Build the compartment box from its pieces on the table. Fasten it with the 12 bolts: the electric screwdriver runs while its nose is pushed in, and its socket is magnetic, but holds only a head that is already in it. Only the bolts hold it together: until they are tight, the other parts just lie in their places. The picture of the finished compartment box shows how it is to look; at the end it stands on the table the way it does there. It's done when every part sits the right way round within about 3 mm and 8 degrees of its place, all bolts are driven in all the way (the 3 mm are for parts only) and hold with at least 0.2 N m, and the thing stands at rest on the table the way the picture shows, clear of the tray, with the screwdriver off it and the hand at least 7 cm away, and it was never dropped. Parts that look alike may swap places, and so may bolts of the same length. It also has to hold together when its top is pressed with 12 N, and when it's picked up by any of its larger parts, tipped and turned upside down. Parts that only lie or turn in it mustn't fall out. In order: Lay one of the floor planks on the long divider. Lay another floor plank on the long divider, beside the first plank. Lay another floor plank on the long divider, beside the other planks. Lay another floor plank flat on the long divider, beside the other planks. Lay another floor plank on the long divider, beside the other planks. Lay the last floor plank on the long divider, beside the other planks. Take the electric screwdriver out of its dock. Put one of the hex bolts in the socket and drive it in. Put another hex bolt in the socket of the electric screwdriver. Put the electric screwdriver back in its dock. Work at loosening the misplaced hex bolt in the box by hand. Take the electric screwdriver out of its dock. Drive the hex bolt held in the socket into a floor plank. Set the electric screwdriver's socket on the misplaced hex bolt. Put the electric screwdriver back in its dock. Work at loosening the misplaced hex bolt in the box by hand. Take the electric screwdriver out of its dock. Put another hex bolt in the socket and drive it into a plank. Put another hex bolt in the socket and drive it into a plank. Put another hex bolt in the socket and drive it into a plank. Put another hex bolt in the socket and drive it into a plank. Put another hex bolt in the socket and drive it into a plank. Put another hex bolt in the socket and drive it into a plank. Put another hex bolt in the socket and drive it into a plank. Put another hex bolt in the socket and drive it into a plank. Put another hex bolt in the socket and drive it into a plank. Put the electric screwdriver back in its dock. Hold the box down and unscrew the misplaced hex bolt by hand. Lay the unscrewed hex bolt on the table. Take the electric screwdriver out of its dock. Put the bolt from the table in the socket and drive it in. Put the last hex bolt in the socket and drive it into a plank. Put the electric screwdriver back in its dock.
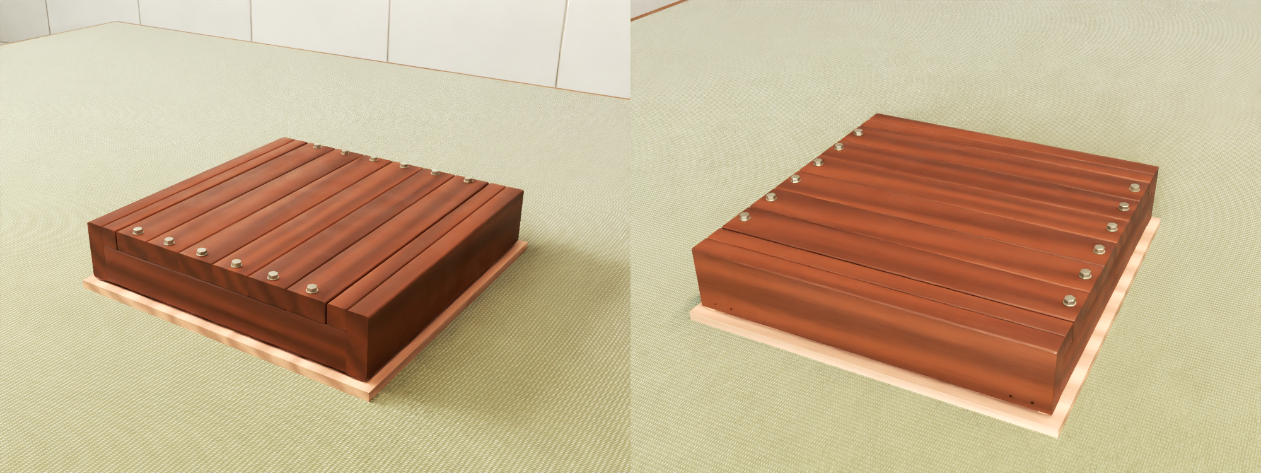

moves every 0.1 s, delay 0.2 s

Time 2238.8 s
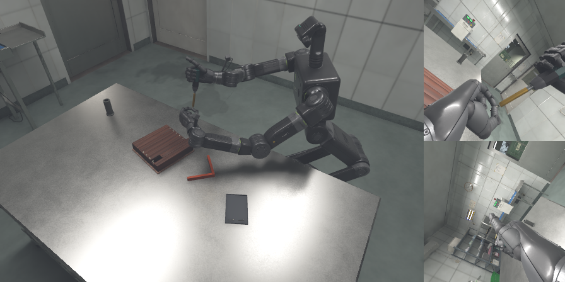C544 R469670538426477437434503575000t565595580i522543570m505542570r488539569l471546572e548711614 L474722540534508594593508465000t517461606i519448608m507455564r490457557l478459552e556740492

hold
hold
L502498500
hold
hold
L502498501
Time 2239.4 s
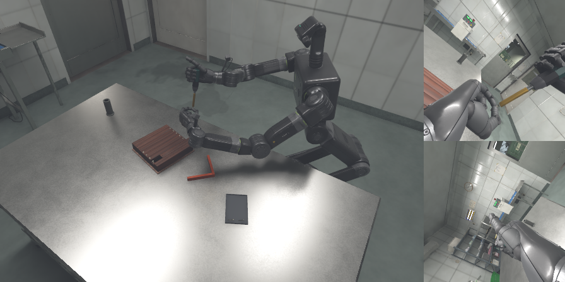C544 R469670538426477437434503575000t565595580i522543570m505542570r488539569l471546572e548711614 L474721539534508594593508465000t518461606i519448607m507455564r490457557l478459552e556740492

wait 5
L501496502
L502494502t500498499
hold
hold
L502497501
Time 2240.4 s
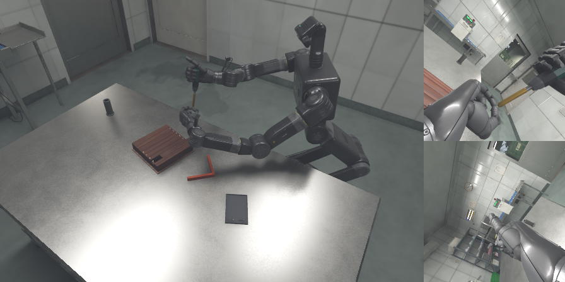C544 R469670538426477437434503575000t565595580i522543570m505542570r488539569l471546572e548711614 L474721540534508594593508465000t518461606i519448607m507455564r490457557l478459552e556740492

hold
L501499501
L501501500
L501504500
L501506499
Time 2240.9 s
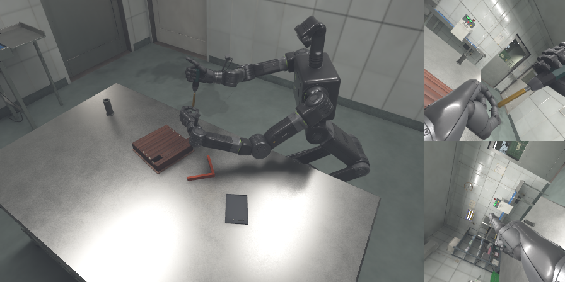C544 R469670538426477436434504575000t565595580i522543570m505542570r488539569l471546572e548711614 L474720540534508594593508465000t518461606i519448607m507455564r490457557l478459552e556740492

L500508499
L500509498
L500509499
L500507499
hold
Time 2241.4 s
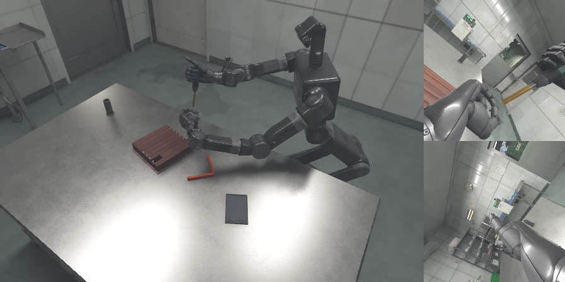C544 R469670538426477437434503575000t565595580i522543570m505542570r488539569l471546572e548711614 L474724539534508594593508465000t518461606i519448607m507455564r490457557l478459552e556740492

hold
hold
hold
hold
R502492503e498492502
R505476507e495476509
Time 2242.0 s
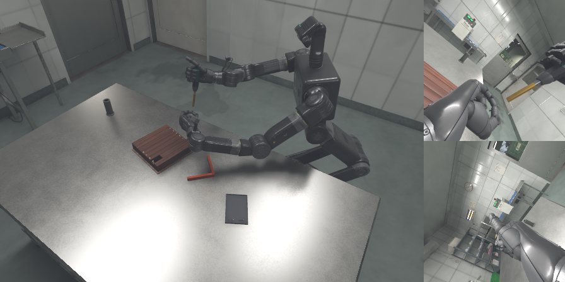C544 R469670538426477437434503575000t565595580i522543570m505542570r488539569l471546572e548711614 L474726538534508594593508465000t518461606i519448607m507455564r490457557l478459552e556741492

R507462511e494462514
R507459511e495458514
R506467509
R504482505e500484503
hold
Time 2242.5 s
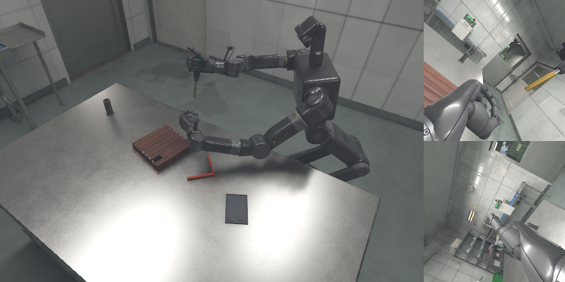C544 R470658541426476437434503575000t565595580i522543570m505542570r488539569l471546572e546698619 L474726538534508594593508465000t518461606i519448607m507455564r490457557l478459552e556741492

hold
hold
hold
hold
hold
hold
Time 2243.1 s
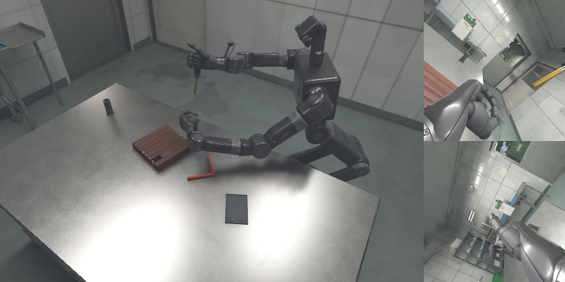C544 R471654542426477437434504575000t565595580i522543570m505542570r488539569l471546572e546694620 L474726538534508594593508465000t518461606i519448607m507455564r490457557l478459552e557740492

hold
R501498501
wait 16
R501503501
R499516501498500500500 L501497501
R498529501497500500500e501529497 L502496501
R497534500496499500500e503540494 L502495502
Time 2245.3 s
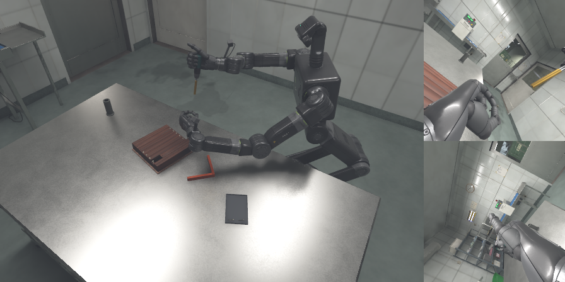C544 R471655542426477437434504575000t565595580i522543570m505542570r488539569l471546572e546694620 L474726538534508594593508465000t518461606i519448607m507455564r490457557l478459552e557740492

R497531499496499500500e505539491 L502494502
R498520498 L501493503
R499509499 L502494502
Re502506496 L502495502
R501500501 L502496502t500497500
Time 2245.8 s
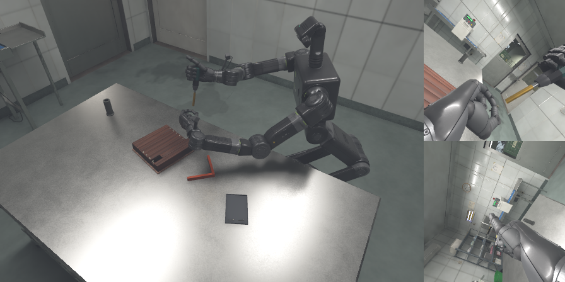C544 R469670541427473437434508574000t565595580i522543570m505542570r488539569l471546572e547710617 L474724539534508594593508465000t518461606i519448607m507455564r490457557l478459552e556740492

hold
hold
Lt500498499
hold
hold
hold
